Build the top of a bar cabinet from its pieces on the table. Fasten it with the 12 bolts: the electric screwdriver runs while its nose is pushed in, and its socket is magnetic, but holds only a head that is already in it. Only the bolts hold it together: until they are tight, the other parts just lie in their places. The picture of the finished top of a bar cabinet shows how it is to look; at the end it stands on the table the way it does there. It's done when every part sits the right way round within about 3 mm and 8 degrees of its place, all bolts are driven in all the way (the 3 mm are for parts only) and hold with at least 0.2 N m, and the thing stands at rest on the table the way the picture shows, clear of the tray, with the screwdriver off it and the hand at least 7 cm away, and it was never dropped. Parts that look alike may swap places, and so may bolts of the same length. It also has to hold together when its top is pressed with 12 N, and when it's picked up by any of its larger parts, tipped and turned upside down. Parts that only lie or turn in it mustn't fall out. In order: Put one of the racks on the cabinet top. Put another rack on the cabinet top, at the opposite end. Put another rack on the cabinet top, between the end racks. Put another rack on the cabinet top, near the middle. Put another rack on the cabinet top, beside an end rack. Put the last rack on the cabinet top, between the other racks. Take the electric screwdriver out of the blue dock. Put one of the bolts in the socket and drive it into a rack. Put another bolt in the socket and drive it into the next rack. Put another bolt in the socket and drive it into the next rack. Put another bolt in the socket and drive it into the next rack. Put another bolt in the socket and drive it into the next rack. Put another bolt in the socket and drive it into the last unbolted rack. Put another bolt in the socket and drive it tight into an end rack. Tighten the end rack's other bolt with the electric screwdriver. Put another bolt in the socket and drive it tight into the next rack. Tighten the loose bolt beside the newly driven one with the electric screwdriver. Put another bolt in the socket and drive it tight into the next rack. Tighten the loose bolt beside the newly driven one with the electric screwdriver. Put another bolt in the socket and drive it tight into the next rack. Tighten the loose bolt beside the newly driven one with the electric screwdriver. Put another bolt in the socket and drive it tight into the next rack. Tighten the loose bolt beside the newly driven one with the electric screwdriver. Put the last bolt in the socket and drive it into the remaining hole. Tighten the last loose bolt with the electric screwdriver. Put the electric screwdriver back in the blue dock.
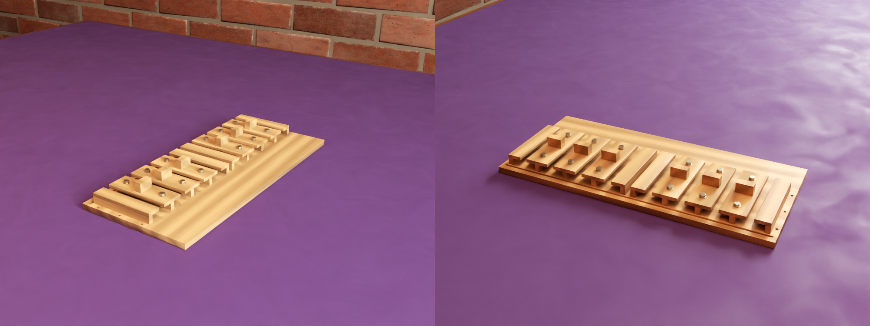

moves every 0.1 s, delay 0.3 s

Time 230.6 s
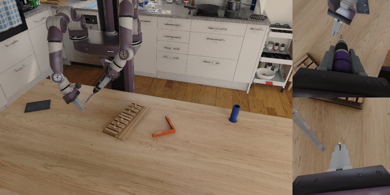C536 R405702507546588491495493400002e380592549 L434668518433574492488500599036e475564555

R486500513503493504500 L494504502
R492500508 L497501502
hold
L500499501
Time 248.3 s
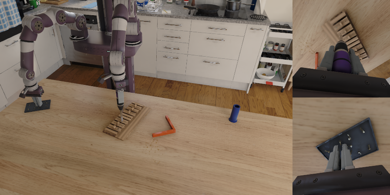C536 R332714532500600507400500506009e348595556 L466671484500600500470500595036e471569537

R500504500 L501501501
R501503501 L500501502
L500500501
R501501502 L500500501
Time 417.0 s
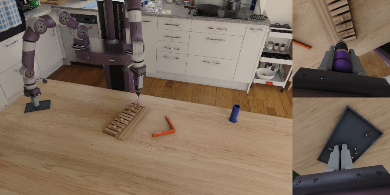C536 R324717535497600494584499446008e346600567 L489674524499600499448500585035e482562567

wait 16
R500499501
R500498500 L500499501
hold
L501499502
L502500502
hold
L501500501
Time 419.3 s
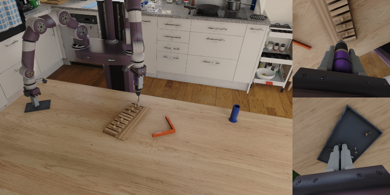C536 R324717535497600494584499446008e346599567 L489674524499600499448500585035e482563567

L500501501
hold
hold
hold
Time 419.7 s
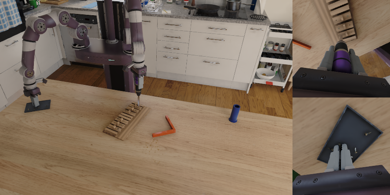C536 R324717535497600494584499446008e346599567 L489675524499600499448500585035e483563567

hold
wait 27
R501499501500500500492
L500502501
L500504501
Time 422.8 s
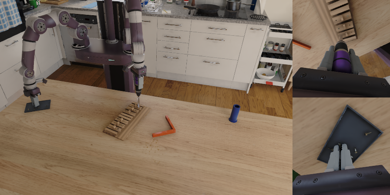C536 R324717535497600494584499446008e346599567 L489675524499600499448501585035e483563567

L501505501
R500497500 L501505501
R500491500
R502484501
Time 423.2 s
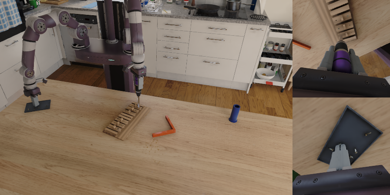C536 R324717535497600494584499446001e346599567 L489676524499600499448501585035e483563566

R509477500500501499500
R519475498501503498500
R533483494501506496500
R544492491501508494500
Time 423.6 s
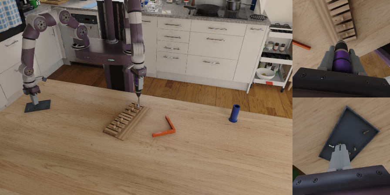C536 R326711535497600494584499446002e348594569 L489676524499600499448501585035e483564566

R551497489501509493500
R554497489502510493500
R555497489502510492500 L501502501
R555496489502510492500 L501501501
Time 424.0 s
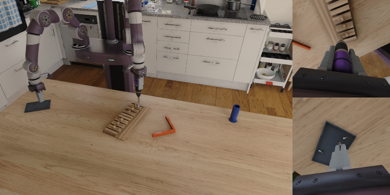C536 R342707532503600495578495437002e357590566 L489676524499600499448500585035e483564566

R555497489502510492500
R555497490502510493500 L500501502
R555498489502510493500
R555499489502510492500 L500501501
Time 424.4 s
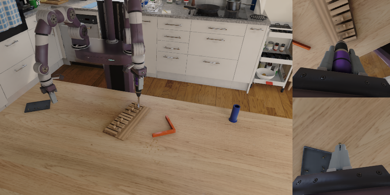C536 R365706527512599498567490426002e368589562 L489676524499600499448500585035e483564566

R555499489503510492500
R554499488503510492500
R554498488503509493500
R553499489503509493500
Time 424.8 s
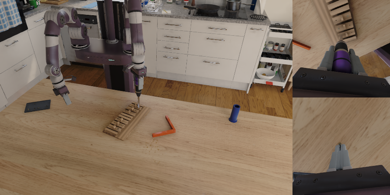C536 R388705522521598499554488417002e379590559 L489676524499600499448500585035e483563566

R553498490504510493500
R553497491504510492500
R553497490504510492500
R553497488504510493500
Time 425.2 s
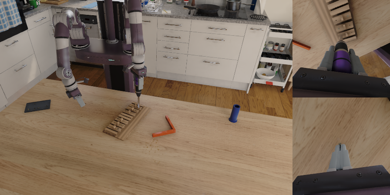C536 R410705517530596501541488410002e390593556 L489676524499600499448500585035e483563566

R554498488505509493500
R554498489505509493500
R553498489504509493500
R551498489504509493500
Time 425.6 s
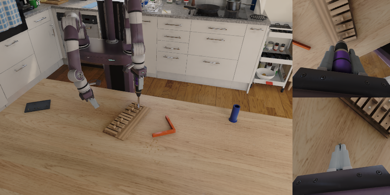C536 R433704513539592503527492404002e400598554 L489676524499600499448500585035e483563566

R549500490505509494500
R544504492504507495500
R534511496502505496500
R524515499501503497500
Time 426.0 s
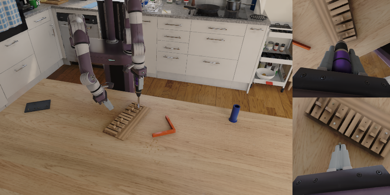C536 R454704508546588504514497401002e410605553 L489676524499600499448500585035e483563566

R514516501
R507514501
R502511501
R499507501
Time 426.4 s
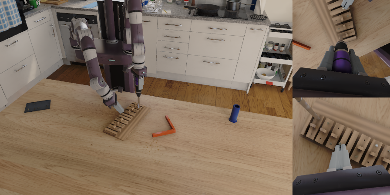C536 R466709507550587505510500400002e416614552 L489676524499600499448500585035e483563566

R498505501
R497506501
hold
hold
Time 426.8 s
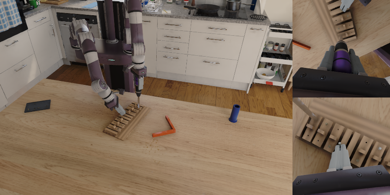C536 R466712507551586504510499400002e416616552 L489676524499600498448501585035e483563566

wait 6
L500499501
L499497501
L497492500
L493483500500501502500
